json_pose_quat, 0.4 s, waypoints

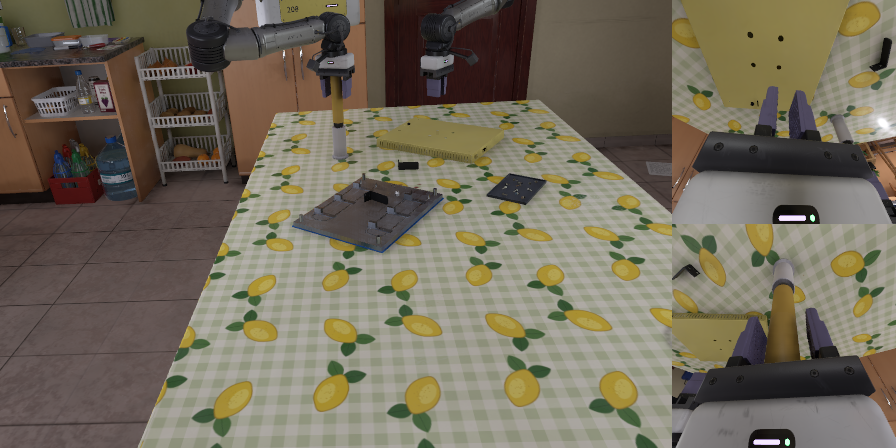R 356 -19 190, 0 0 -100, -64 -77 0, 50. L 389 270 165, 0 0 -100, 54 -84 0, 18. Base. Camera 1803 -428 571, -85 23 -47, 28 96 -6
{"right": {"position": [0.356, -0.019, 0.190], "rotation": [0.001, -0.940, 0.341, 0.001], "gripper": 0.050}, "left": {"position": [0.389, 0.270, 0.165], "rotation": [0.001, 0.959, 0.283, 0.000], "gripper": 0.018}, "base": [0.000, 0.000, 0.000]}

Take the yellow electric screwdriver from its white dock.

{"right": {"position": [0.356, -0.018, 0.191], "gripper": 0.010}, "left": {"position": [0.389, 0.270, 0.164]}}
